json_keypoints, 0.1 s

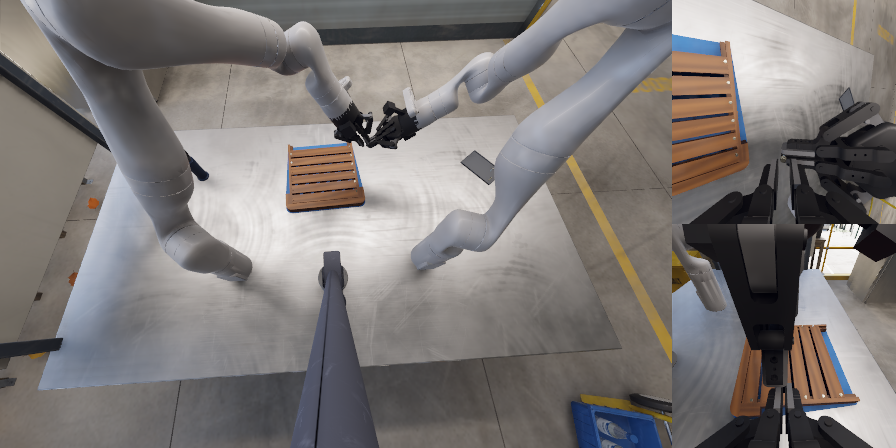R 402 -157 218, 0 76 -65, 100 0 0, 2. L 395 -117 240, -1 -53 -85, 0 -85 53, 12. Camera -104 -3 800, 36 -2 -93, -6 -100 0
{"right": {"points": [402.1, -248.8, 295.8, 391.3, -157.1, 218.4, 413.5, -157.2, 218.4]}, "left": {"points": [395.7, -53.1, 341.4, 394.8, -130.5, 248.3, 394.7, -103.4, 231.3]}}

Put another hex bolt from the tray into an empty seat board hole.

{"right": {"points": [402.1, -249.0, 295.8, 392.1, -157.2, 218.5, 412.9, -157.2, 218.5]}, "left": {"points": [396.1, -54.8, 338.3, 395.6, -132.3, 245.3, 395.6, -105.3, 228.2]}}
